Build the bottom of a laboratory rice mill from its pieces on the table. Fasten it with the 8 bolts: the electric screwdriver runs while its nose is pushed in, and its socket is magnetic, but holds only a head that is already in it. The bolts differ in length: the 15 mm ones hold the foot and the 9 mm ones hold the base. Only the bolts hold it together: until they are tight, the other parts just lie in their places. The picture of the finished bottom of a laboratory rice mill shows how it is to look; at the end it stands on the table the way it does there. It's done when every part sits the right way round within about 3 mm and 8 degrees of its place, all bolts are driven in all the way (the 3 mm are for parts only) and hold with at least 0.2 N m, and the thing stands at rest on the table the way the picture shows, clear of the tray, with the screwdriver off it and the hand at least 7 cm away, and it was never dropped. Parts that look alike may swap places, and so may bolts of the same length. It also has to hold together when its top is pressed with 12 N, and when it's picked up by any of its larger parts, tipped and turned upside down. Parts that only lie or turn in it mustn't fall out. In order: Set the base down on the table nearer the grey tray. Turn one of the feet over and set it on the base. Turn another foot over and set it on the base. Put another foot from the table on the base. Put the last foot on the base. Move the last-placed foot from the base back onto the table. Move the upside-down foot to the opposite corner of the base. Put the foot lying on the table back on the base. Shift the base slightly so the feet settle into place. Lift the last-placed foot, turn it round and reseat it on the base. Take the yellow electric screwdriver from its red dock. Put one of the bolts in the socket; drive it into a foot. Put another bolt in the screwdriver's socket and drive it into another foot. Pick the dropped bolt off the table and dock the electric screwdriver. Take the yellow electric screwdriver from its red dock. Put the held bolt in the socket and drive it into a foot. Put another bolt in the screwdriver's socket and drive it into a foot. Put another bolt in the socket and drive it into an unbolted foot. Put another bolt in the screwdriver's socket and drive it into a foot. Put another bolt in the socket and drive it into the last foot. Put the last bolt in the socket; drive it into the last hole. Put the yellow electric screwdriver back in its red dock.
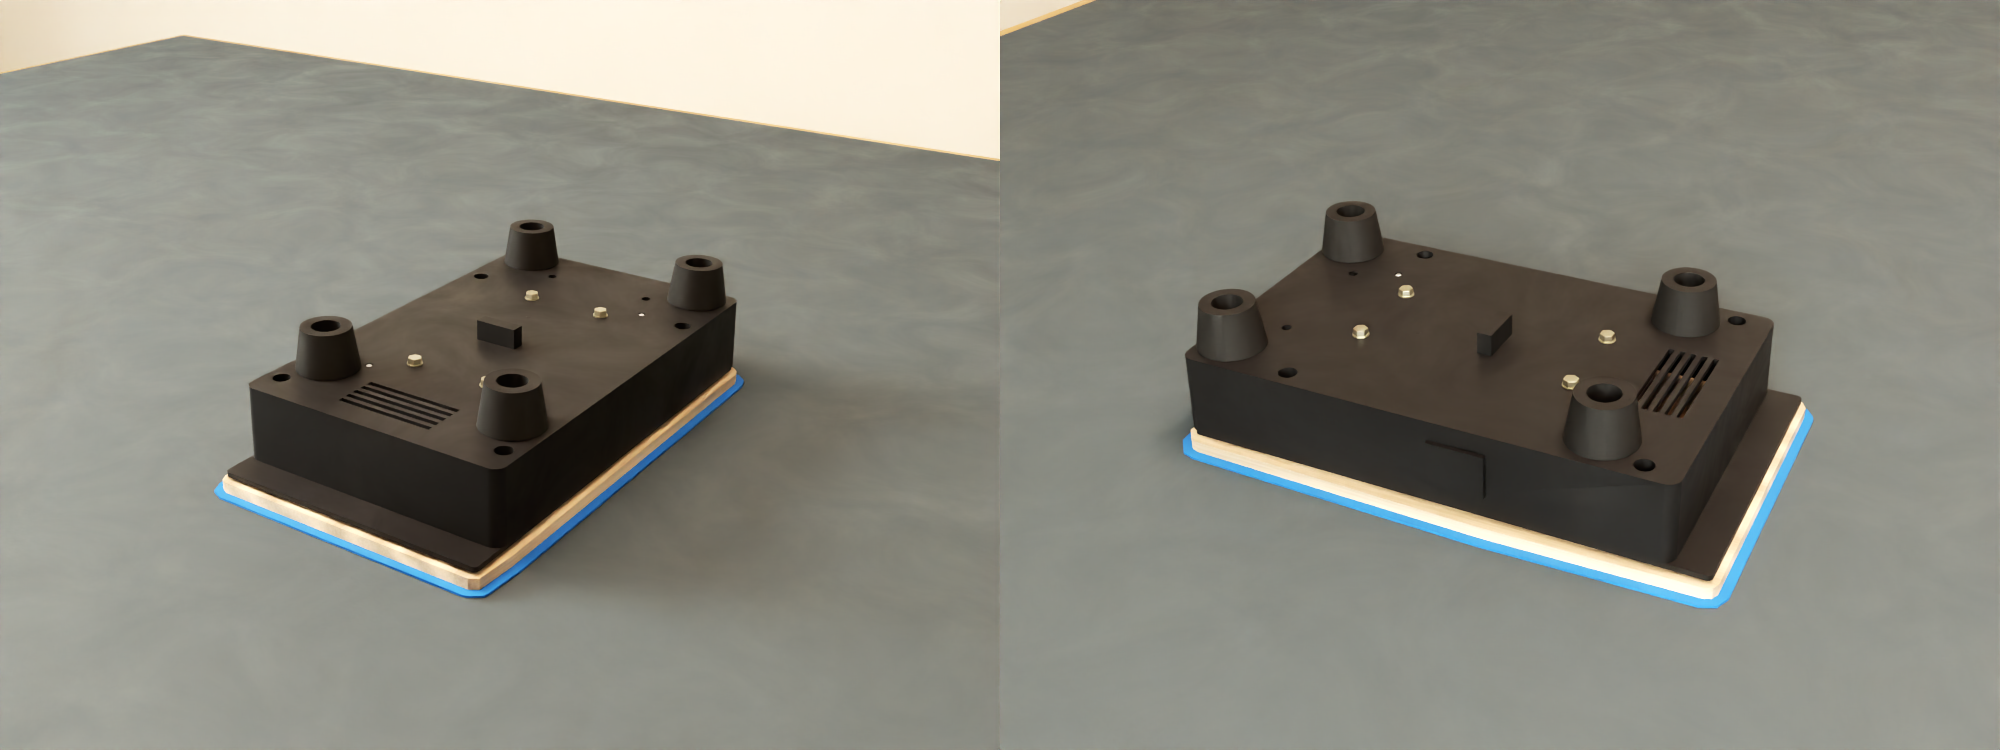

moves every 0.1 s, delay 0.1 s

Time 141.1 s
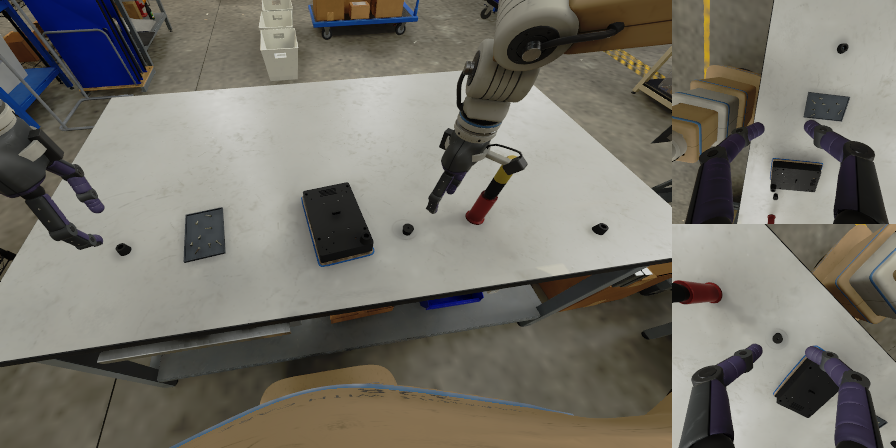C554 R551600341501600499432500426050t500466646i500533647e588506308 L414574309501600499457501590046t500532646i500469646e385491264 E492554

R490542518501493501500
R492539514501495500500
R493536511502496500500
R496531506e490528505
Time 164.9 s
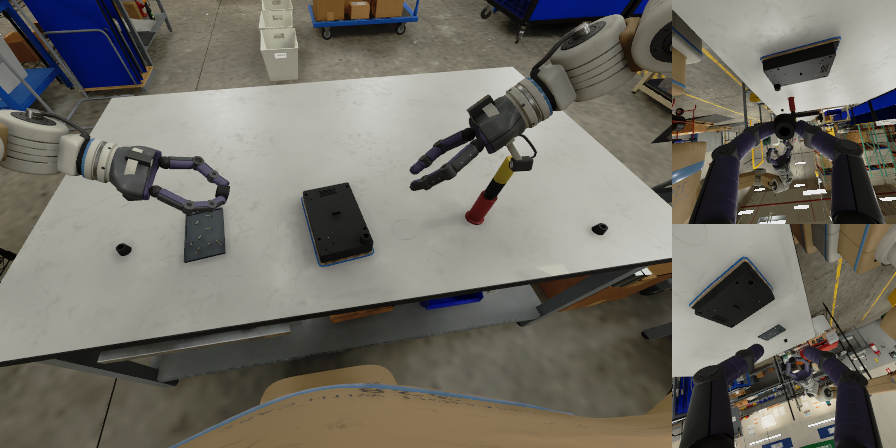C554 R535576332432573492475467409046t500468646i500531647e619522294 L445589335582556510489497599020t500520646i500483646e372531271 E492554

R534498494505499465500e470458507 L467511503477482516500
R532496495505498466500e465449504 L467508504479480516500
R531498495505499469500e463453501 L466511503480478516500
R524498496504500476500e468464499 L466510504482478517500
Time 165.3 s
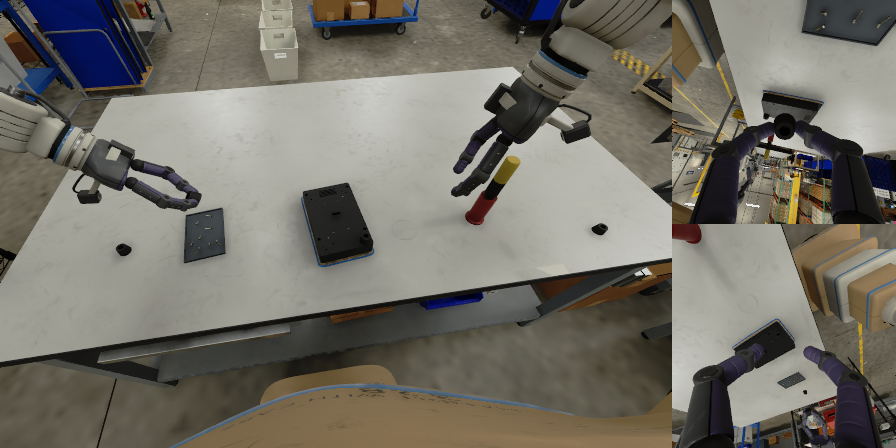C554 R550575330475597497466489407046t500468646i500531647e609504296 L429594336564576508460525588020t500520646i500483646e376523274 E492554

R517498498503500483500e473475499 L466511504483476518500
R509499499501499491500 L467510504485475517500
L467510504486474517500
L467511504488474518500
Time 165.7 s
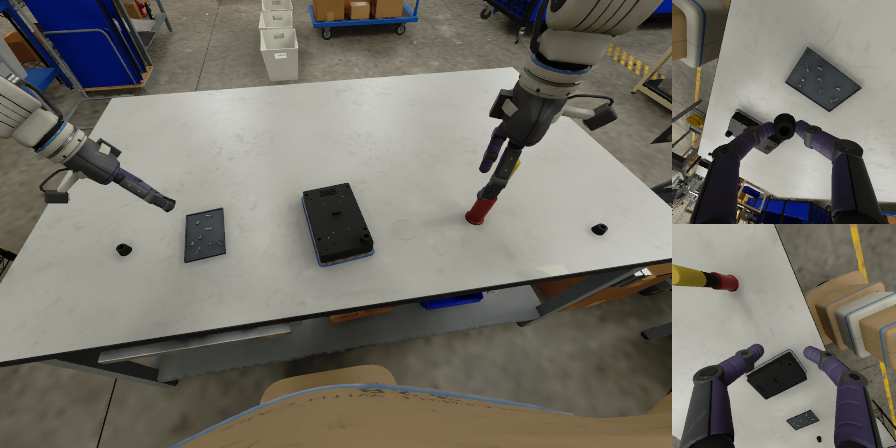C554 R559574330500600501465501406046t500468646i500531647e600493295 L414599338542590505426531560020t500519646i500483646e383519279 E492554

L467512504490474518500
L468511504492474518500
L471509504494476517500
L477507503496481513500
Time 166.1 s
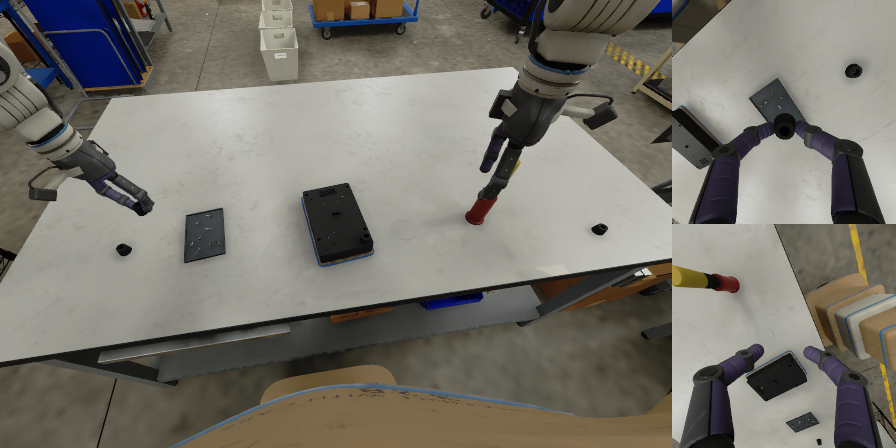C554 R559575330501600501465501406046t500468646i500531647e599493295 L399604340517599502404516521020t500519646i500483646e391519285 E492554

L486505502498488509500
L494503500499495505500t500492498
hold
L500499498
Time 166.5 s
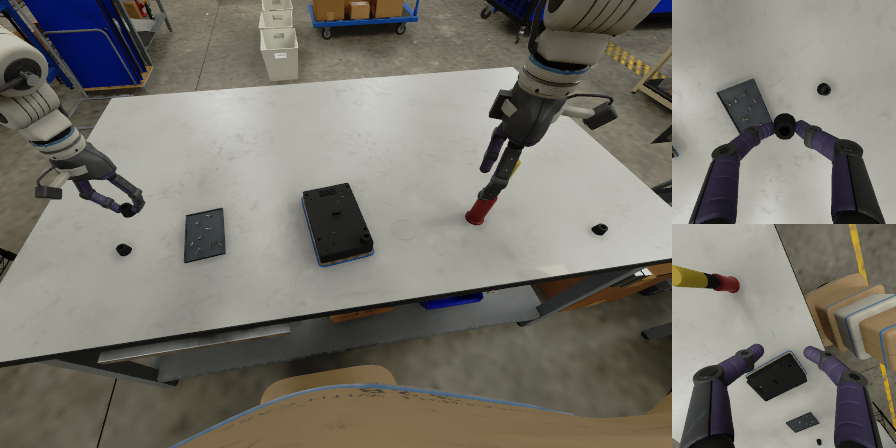C554 R559575330501600501465501406046t500468646i500531647e599493295 L391606341503600500400503501020t500519646i500483646e397522289 E492554

L501499498500500500500
hold
hold
hold
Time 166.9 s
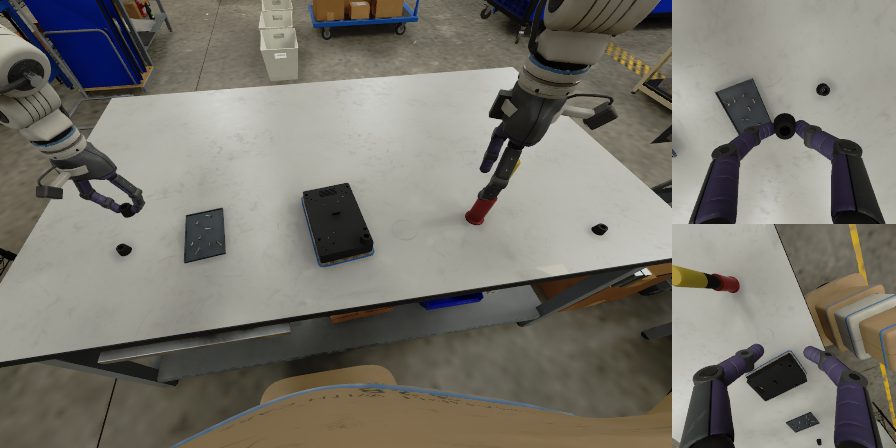C554 R559575330501600501465501406046t500468646i500531647e599493295 L391606342503600499400503501020t500520646i500483646e397522289 E492554

B499497495
B496488481
B493477463
Lt500492497 B490468450
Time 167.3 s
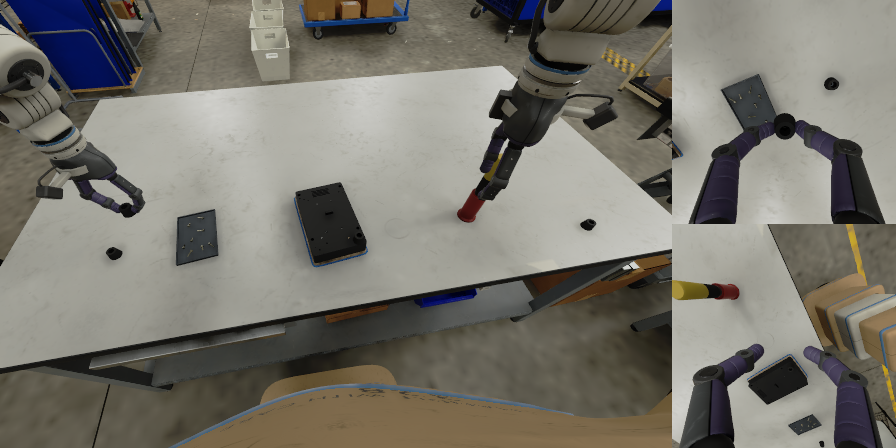C554 R559574330501600501465501406046t500468646i500531647e599493296 L392607341504600499400504501020t500520646i500483646e397522288 E492554

B489466446
B490468449
B493477463
B497488481
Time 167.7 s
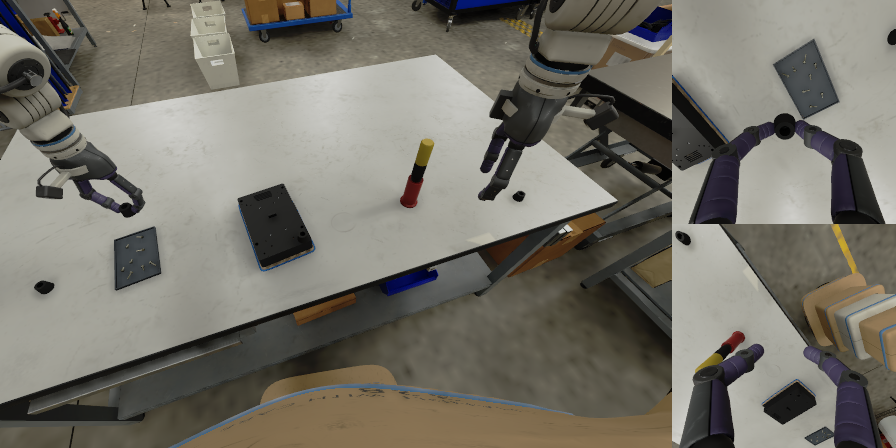C554 R558575330500600501465501406046t500468646i500531647e598493294 L391606341503600499400503501020t500519646i500483646e396522289 E492554

B500490485
B501483473
B502474458
B503467448
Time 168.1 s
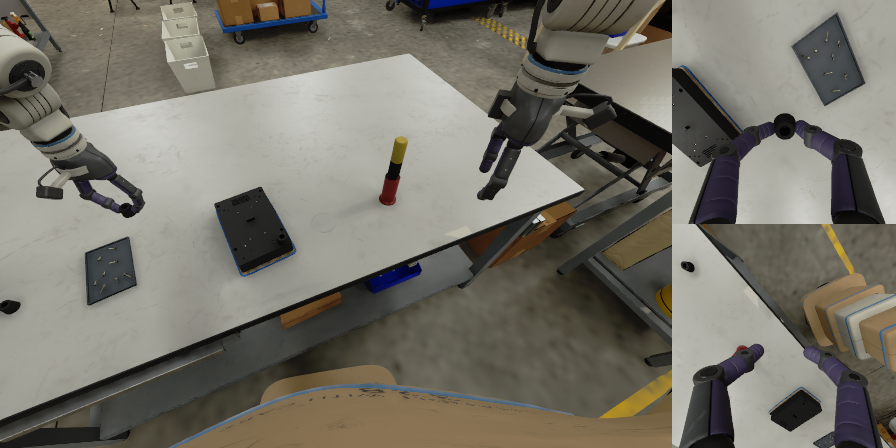C554 R559574330501600501465501406046t500468646i500531647e599493296 L392607342504600499400504501020t500519646i500483646e397522287 E492554

B504466447
B503473456
B502483472
hold
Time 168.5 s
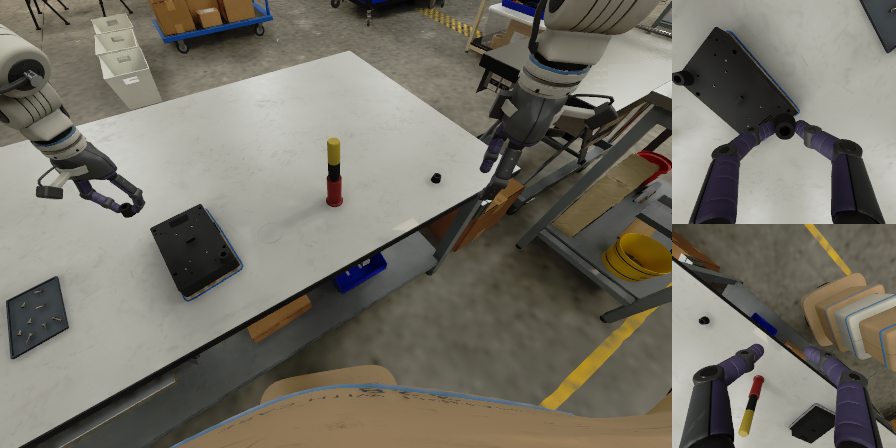C554 R558575329500600501465501406046t500468646i500531647e596493295 L391606341502600499400502501020t500519646i500483646e394522287 E492554

hold
hold
hold
hold
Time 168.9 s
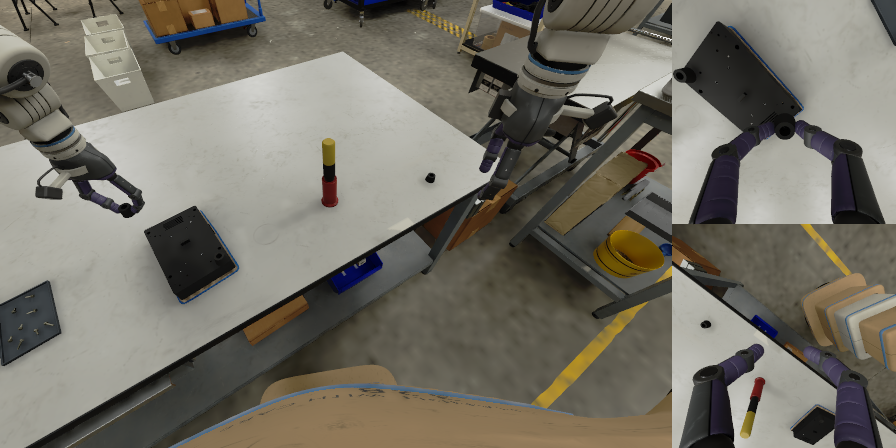C554 R559574330501600501465501406046t500468646i500531647e600493295 L391607342503600499400503501020t500519646i500483646e398522289 E492554

hold
hold
hold
hold
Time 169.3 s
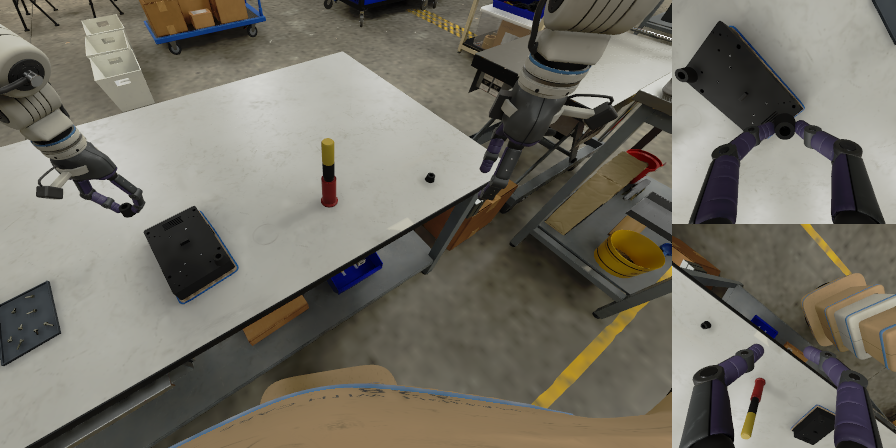C554 R559575330501600501465501406046t500468646i500531647e599493295 L391606342503600499400503501020t500519646i500483646e397522289 E492554

hold
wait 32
L501502498
L501509498500500501500
L502517497500500502500
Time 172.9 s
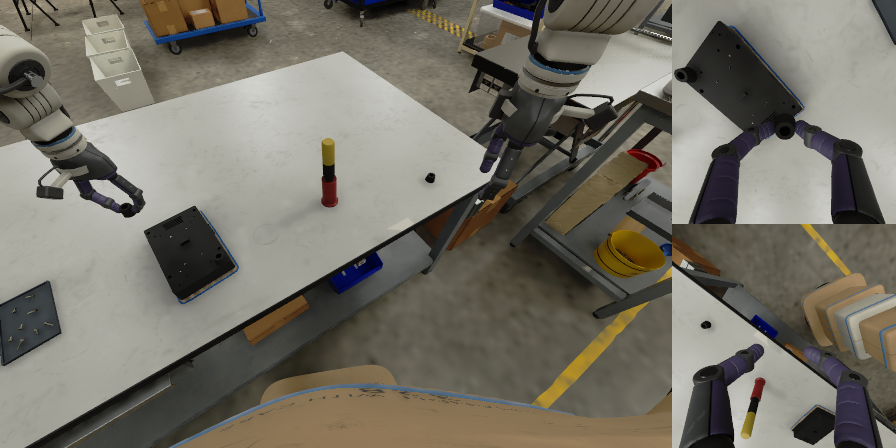C554 R559575330501600501465501406046t500468646i500531647e599493295 L391607342503600499400503501020t500519646i500483646e397523289 E492554

L503524497500500502500
L502527497500500502500
L501524498
L501519498
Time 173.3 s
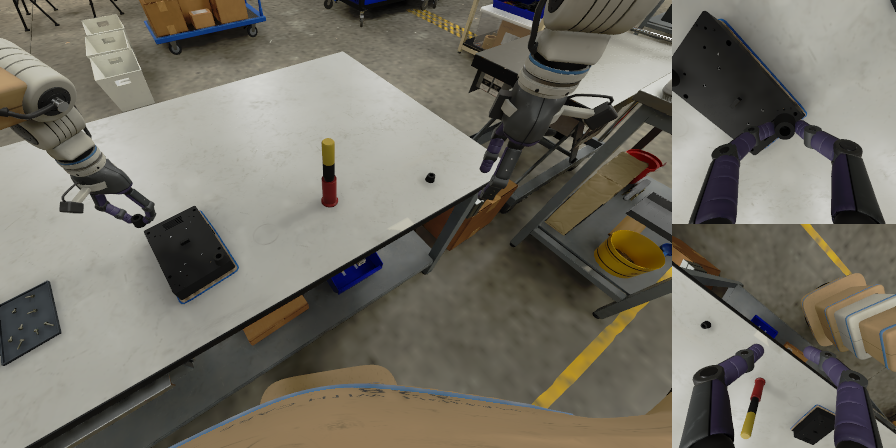C554 R559575330501600501465501406046t500468646i500531647e599493295 L392617341500600499400500501020t500519646i500483646e398529290 E492554

L501517497
L500514497
L500509498
L500504498
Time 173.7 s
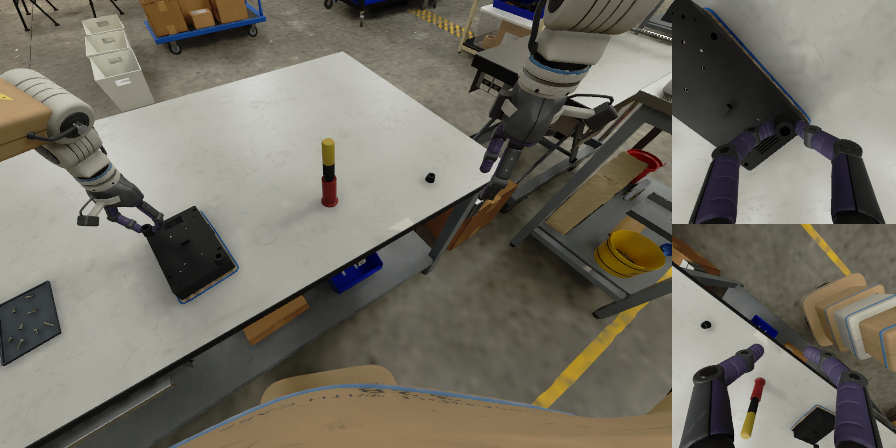C554 R559575330501600501465501406046t500468646i500531647e599493295 L392625341500600499400500501020t500519646i500483646e399534291 E492554

hold
L501499498
hold
hold
hold
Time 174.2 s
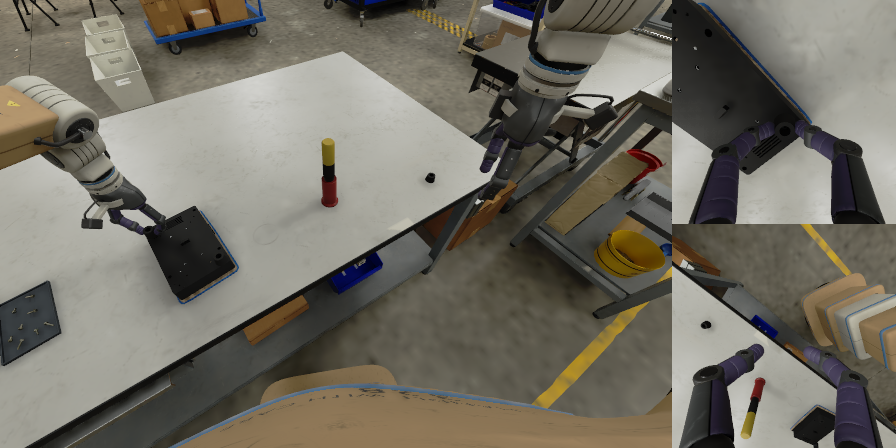C554 R559575330501600501465501406046t500468646i500531647e599493295 L392627341500600499400500501020t500519646i500483646e400535291 E492554

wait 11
Li500512496
L500499498i500511496
L500501498t500494498i500509497
L501502497i500508497
L501502497t500495498
L501502498i500507498
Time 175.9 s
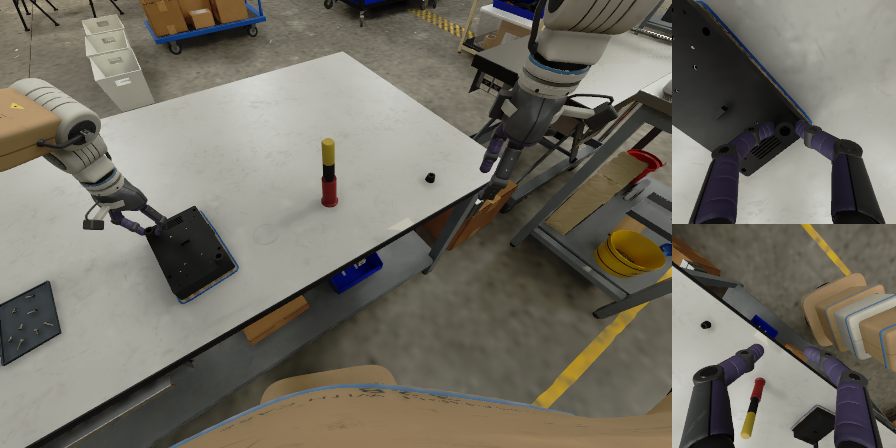C554 R559575330501600501465501406046t500468646i500531647e599493295 L392628341500600499400500501020t500520646i500483646e400536291 E492554

L501502498
L501501498t500495499
L500500498t500496499i500506498
L500500498
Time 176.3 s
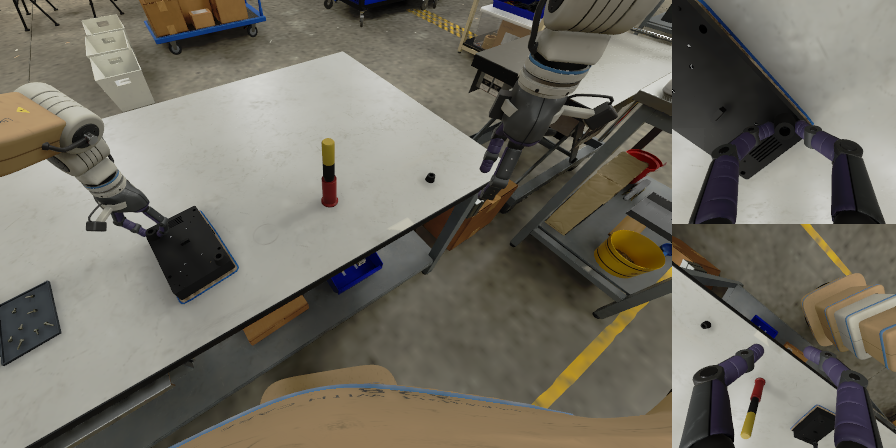C554 R559575330501600501465501406046t500468646i500531647e599493295 L392629342500600499400500501021t500520646i500483646e400537292 E492554

hold
hold
hold
hold
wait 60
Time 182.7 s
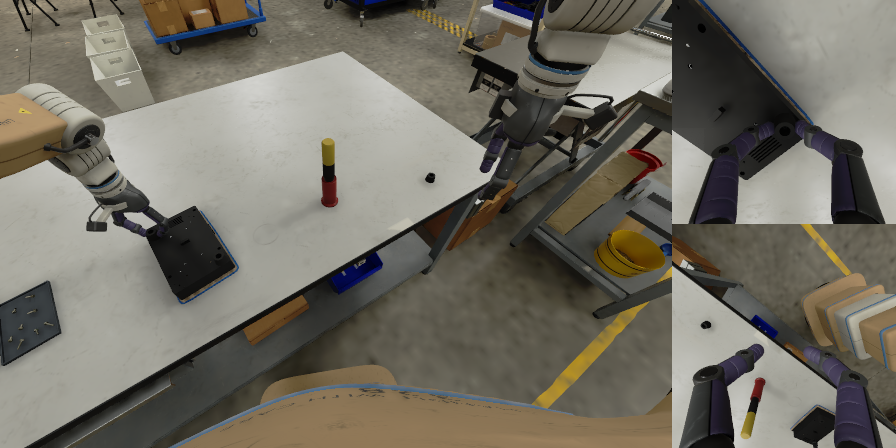C554 R559575330501600501465501406046t500468646i500531647e599493295 L392629342500600499400500501021t500520646i500483646e401537292 E492554

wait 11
Lt500498499i500503499
Lt500501500i500499500
Lt500502500i500498500
Lt500504500i500496500
L501498497t500511500i500489500
Lt500509500
Lt500505500
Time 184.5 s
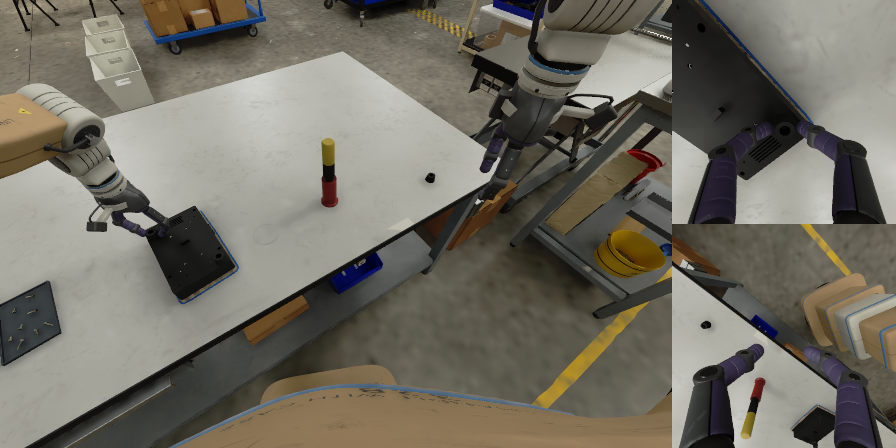C554 R559575330501600501465501406046t500468646i500531647e599493295 L392629342500600499400500501032t500526646i500478646e401537292 E492554

hold
L500495498
L500489498
L500482497
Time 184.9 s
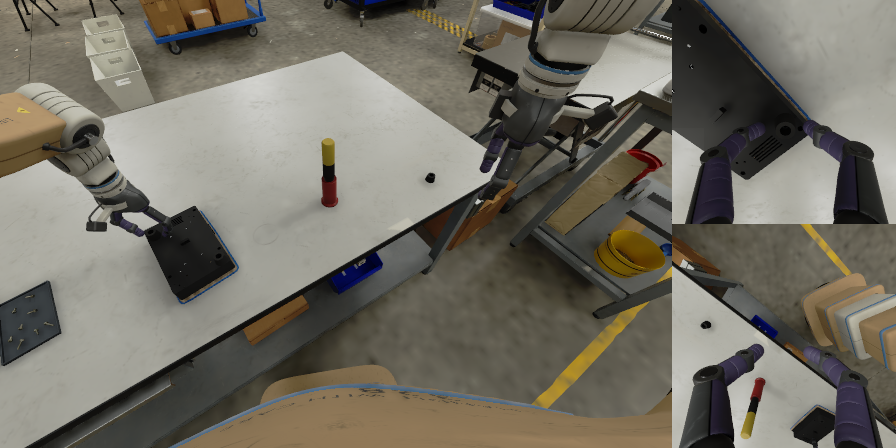C554 R559575330501600501465501406046t500468646i500531647e599493295 L392629342500600499400500501044t500531646i500470646e400537292 E492554

L499476496499500500500t500501500i500499501
L494475492499499500500
L489480487500498500500i500499500
L479488479500497500500t500501500i500499500
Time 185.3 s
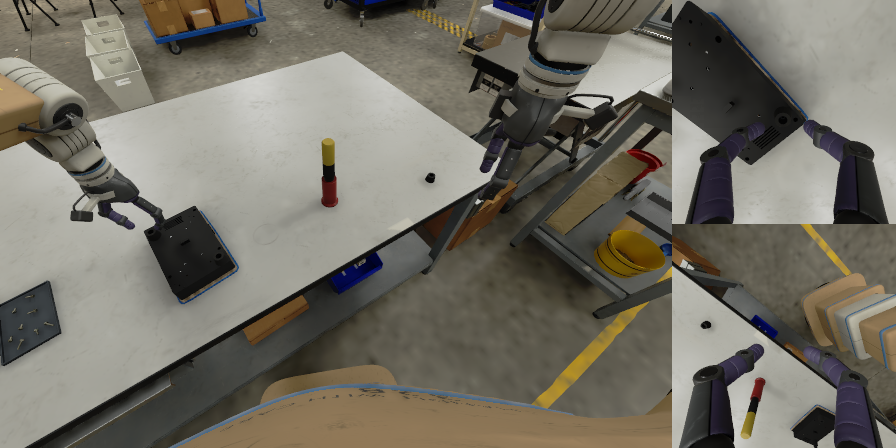C554 R559575330501600501465501406046t500468646i500531647e599493295 L391620341500600499400500500046t500531646i500469647e398531290 E492554

L470495471500496500500
L464499466500495500500t500502500i500498500
L463500465500494500500t500501500
L463499465500495499500
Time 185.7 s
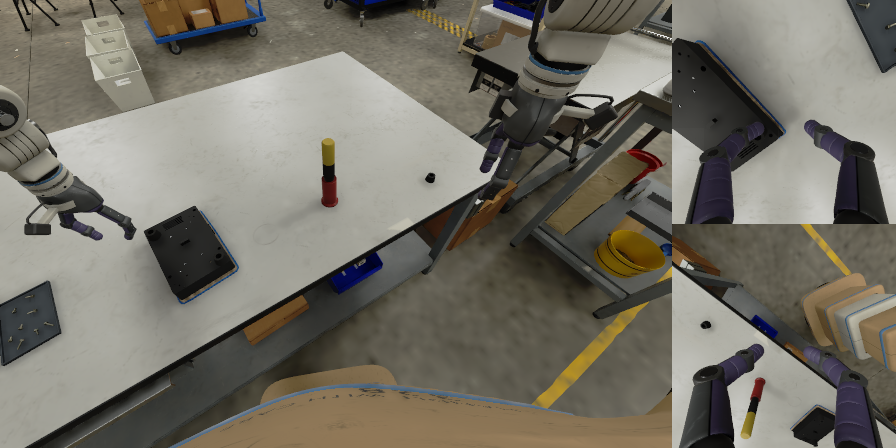C554 R559575330501600501465501406046t500468646i500531647e600493295 L379617330499600499400499495047t500532646i500468647e383527281 E492554

L462499466500495500500
L462499466500495500500
L464499466500495500500
L465499465500495500500
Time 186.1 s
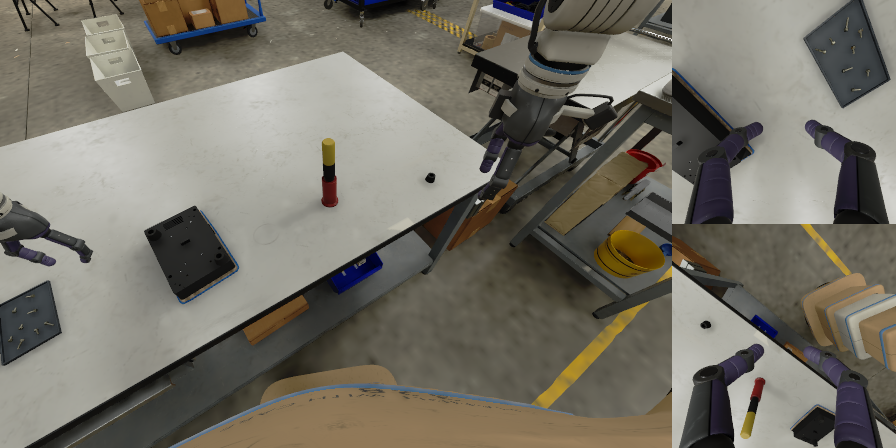C554 R559575330501600501465501406046t500468646i500531647e600493295 L363618316500600500401500487049t500533646i500467647e370526268 E492554

L466499465500495500500
L465499464500494500500
L466499465500494500500
L465500465500495500500
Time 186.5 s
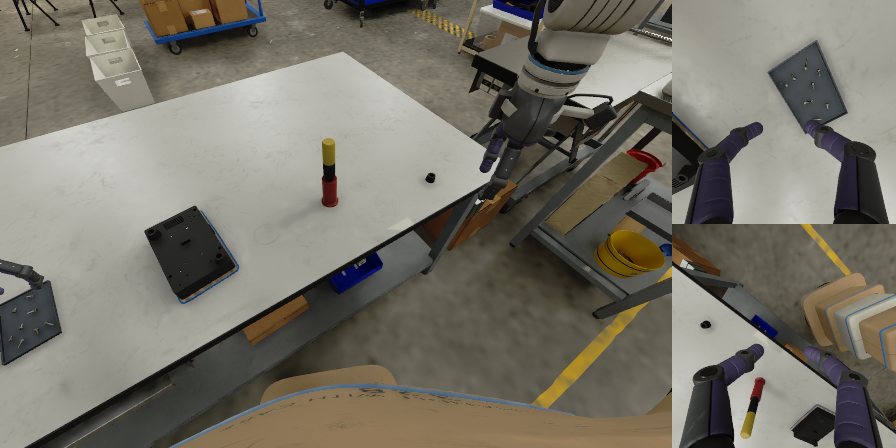C554 R559575330501600501465501406046t500468646i500531647e600493295 L347618302501600500402501479049t500533646i500467647e363528255 E492554

L465500465500495501500
L465500466500495501500
L468500469500495501500
L474500475500496500500
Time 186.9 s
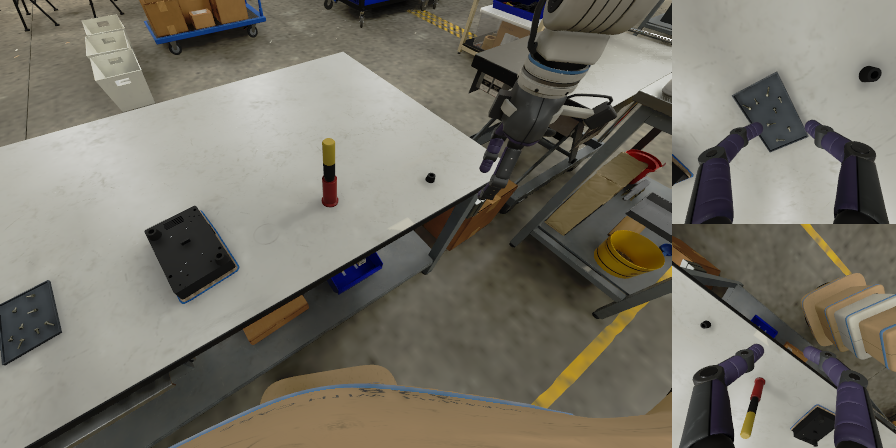C554 R559575330501600501465501406046t500468646i500531647e600493295 L332619287501600500404501472049t500533646i500467647e359529246 E492554

L482499482500497501500
L491498491
L497498496
L500498498499500500500
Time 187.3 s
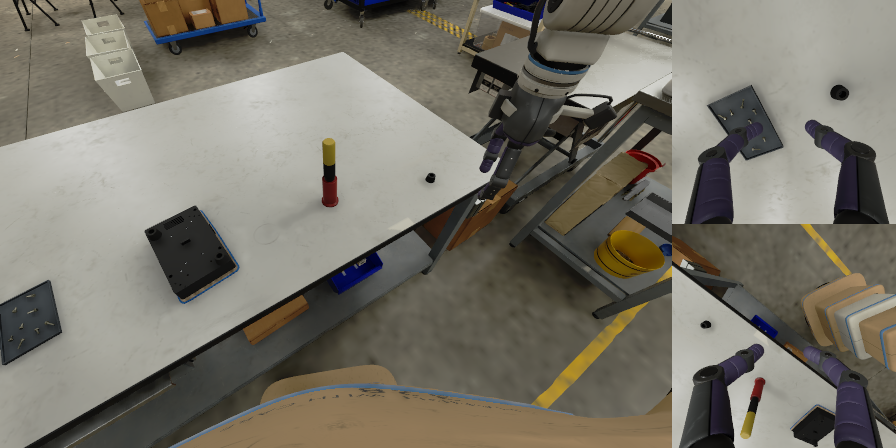C554 R559575330501600501465501406046t500468646i500531647e600493295 L323619280501600501406501467049t500533646i500467647e359531244 E492554

hold
hold
hold
B499502500
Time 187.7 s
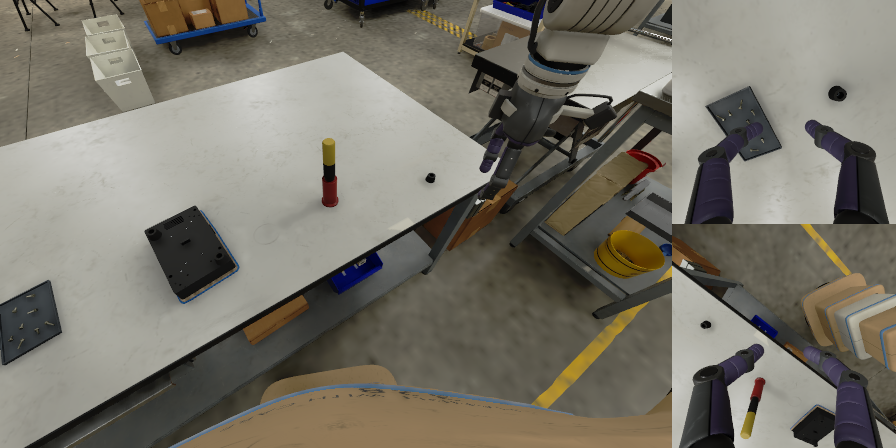C554 R559575330501600501465501406046t500468646i500531647e600493295 L323619279501600500406501467049t500533646i500467647e359531245 E492554

B496510500
B490521499
B486532499
B483538499
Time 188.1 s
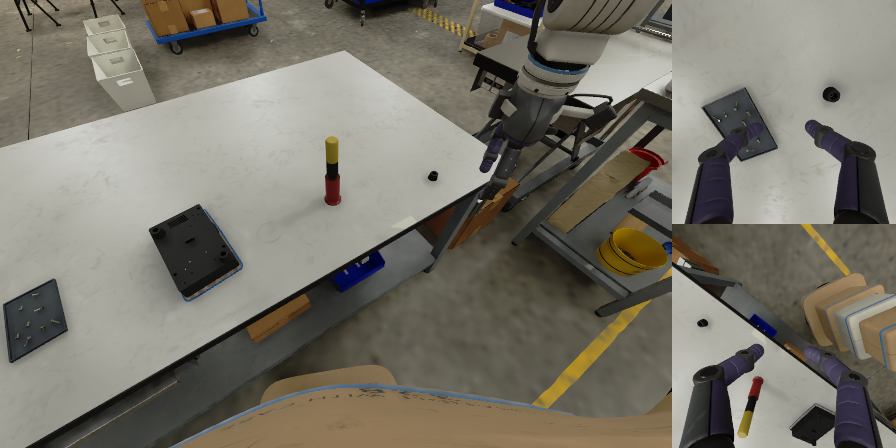C554 R558575330500600501465501406046t500468646i500531647e598493294 L322619279501600499406500467049t500533646i500467647e357531243 E492554

B483538499
B485533499
B489525500
L505496501 B494514500
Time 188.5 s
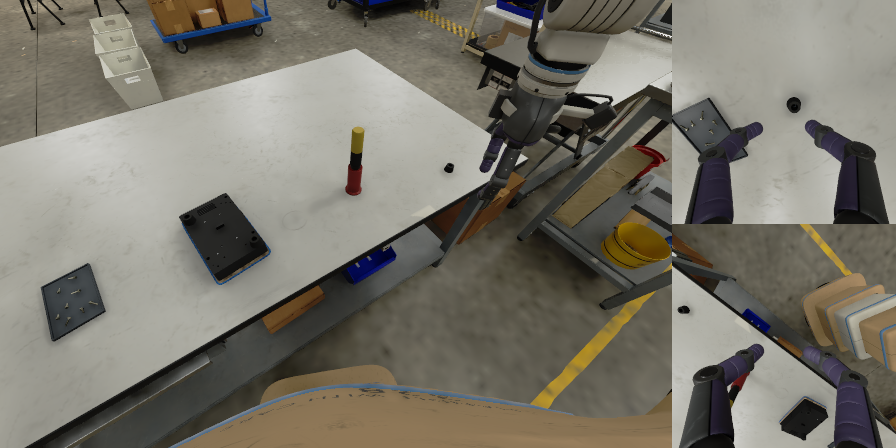C554 R559574330501600501465502406046t500468646i500531647e601493296 L323620280501600500406501467049t500533646i500467647e360531245 E492554

hold
hold
hold
hold
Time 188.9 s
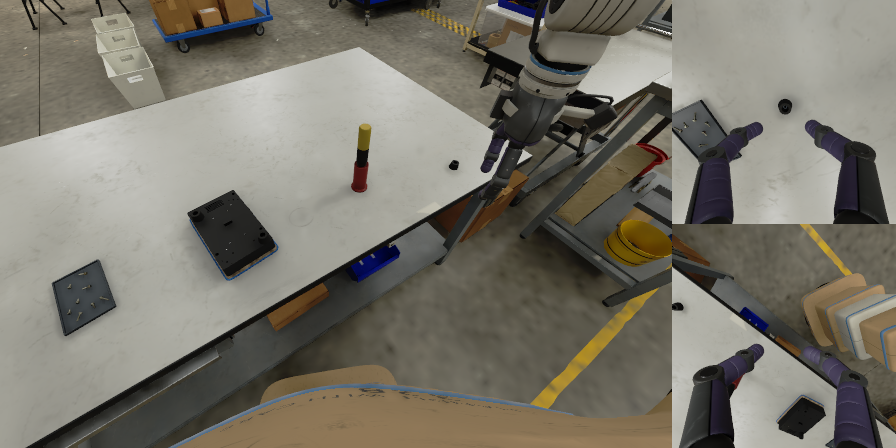C554 R559575330501600501465501406046t500468646i500531647e600493295 L323619280501600500405501467049t500533646i500467647e359531245 E492554

hold
hold
hold
hold
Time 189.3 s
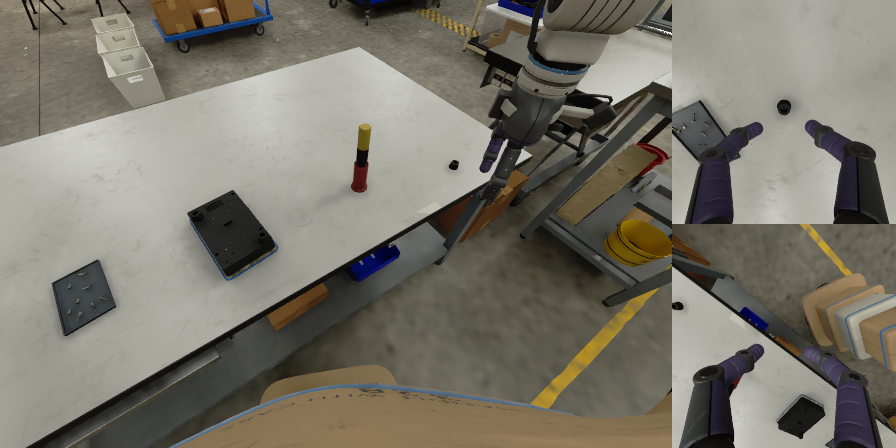C554 R559574330501600501465501406046t500468646i500531647e600493295 L323620279501600500406501467049t500533646i500467647e359531245 E492554

hold
hold
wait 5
E505499
E526497
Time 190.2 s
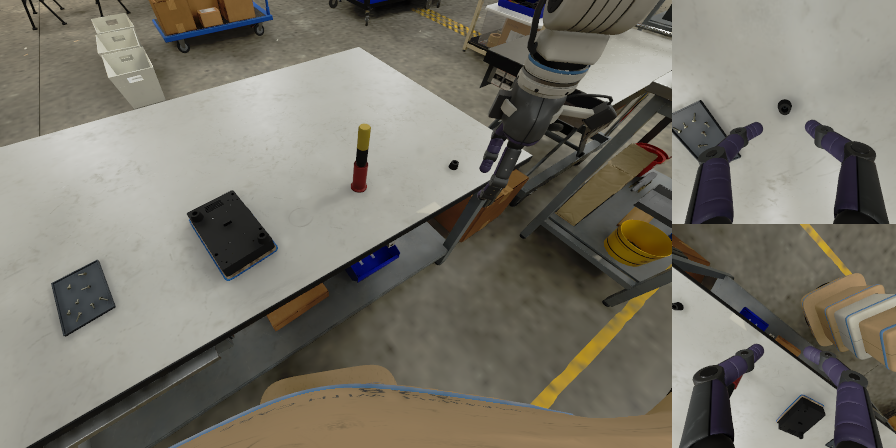C554 R559575330501600501465501406046t500468646i500531647e600493295 L323619279501600500405501467049t500533646i500467647e359531245 E492554

E558494
E590491
E610489
E613489
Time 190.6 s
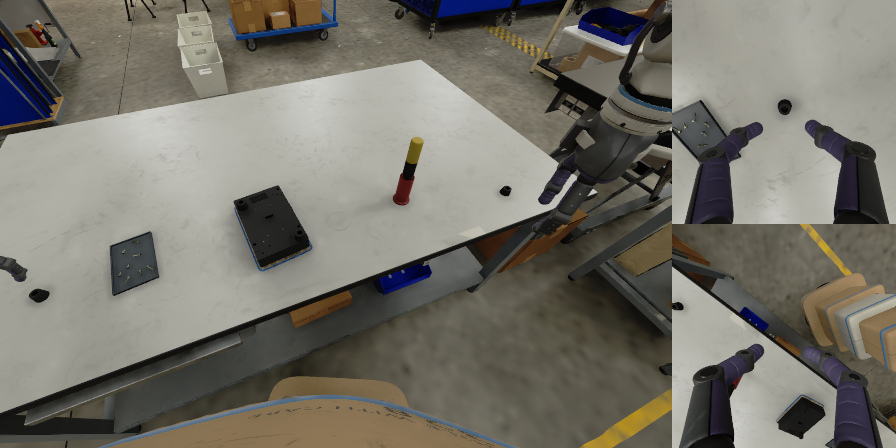C553 R581575311501600501443501418046t500468646i500531647e612493267 L340620322501600499400501492049t500533646i500467647e366531279 E506552

E597491
E565494
hold
hold
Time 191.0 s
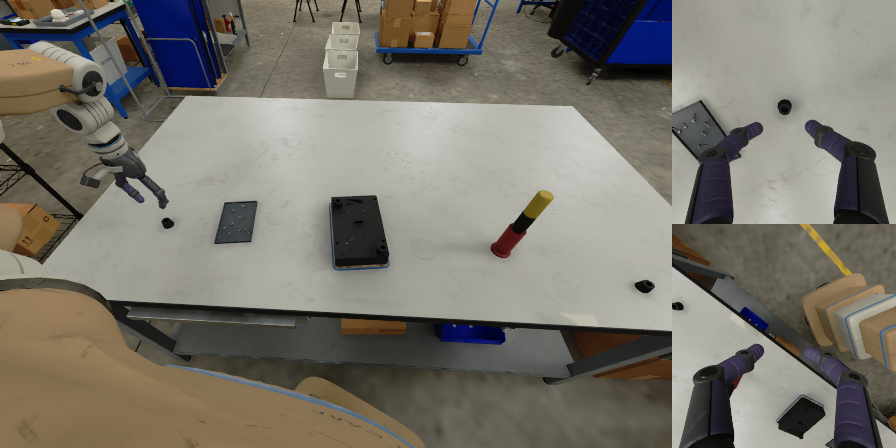C551 R605576273501600500416501446046t500468646i500531647e616494221 L386621375501600499405501531049t500533646i500467647e394532325 E529550

hold
hold
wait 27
L500501499
L500506499
